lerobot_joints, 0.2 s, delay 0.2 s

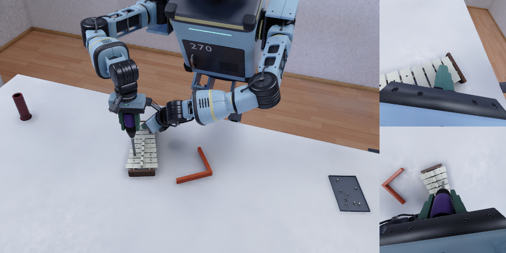R joints 124 25 -91 77 -88 90 -143, 602 -141 175, 5 1 -100, 26 -96 1, 38. L joints 109 6 -105 81 120 -33 128, 451 -169 45, -18 -73 -66, -97 25 0, 0. Torso joints 376. Base. Camera 1372 341 965, -70 -25 -67, -33 94 0
{"right_j1.pos": 123.6, "right_j2.pos": 25.2, "right_j3.pos": -90.7, "right_j4.pos": 77.5, "right_j5.pos": -88.2, "right_j6.pos": 89.8, "right_j7.pos": -143.1, "right_grip.pos": 34, "left_j1.pos": 108.8, "left_j2.pos": 6.3, "left_j3.pos": -105.0, "left_j4.pos": 81.0, "left_j5.pos": 120.0, "left_j6.pos": -33.2, "left_j7.pos": 127.8, "left_grip.pos": 0, "t1.pos": 375.5, "forward.pos": 0.0, "left.pos": 0.0, "turn_left.pos": 0.0}

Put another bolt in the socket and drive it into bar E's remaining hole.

{"right_j1.pos": 123.2, "right_j2.pos": 25.3, "right_j3.pos": -90.7, "right_j4.pos": 77.3, "right_j5.pos": -88.2, "right_j6.pos": 89.5, "right_j7.pos": -143.3, "right_grip.pos": 1, "left_j1.pos": 108.5, "left_j2.pos": 5.9, "left_j3.pos": -105.5, "left_j4.pos": 80.3, "left_j5.pos": 119.8, "left_j6.pos": -33.6, "left_j7.pos": 127.8, "left_grip.pos": 0, "t1.pos": 375.1, "forward.pos": 0.0, "left.pos": 0.0, "turn_left.pos": 0.0}
